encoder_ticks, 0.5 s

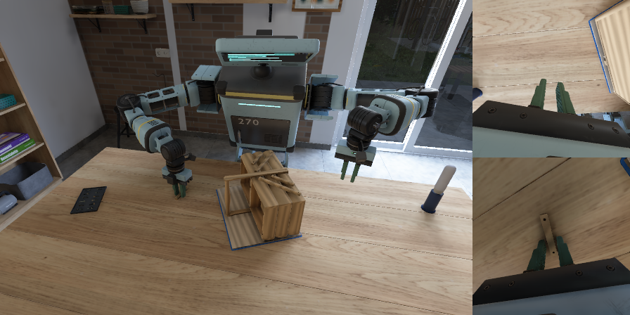R joints 111 62 -100 122 -104 77 76, 415 -282 774, 0 0 -100, 24 97 0, 22. L joints 148 73 -111 126 100 -90 34, 400 340 943, 0 0 -100, -30 -95 0, 21. Torso joints 364. Base. Camera 1154 114 1468, -82 -18 -54, -21 98 0
3307,2751,907,3438,865,2924,2917,22,3731,2880,790,3483,3184,1022,2438,21,364,0,0,2048

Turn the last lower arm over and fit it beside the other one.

3305,2751,906,3438,863,2923,2917,19,3731,2880,790,3484,3184,1023,2438,21,364,0,0,2048
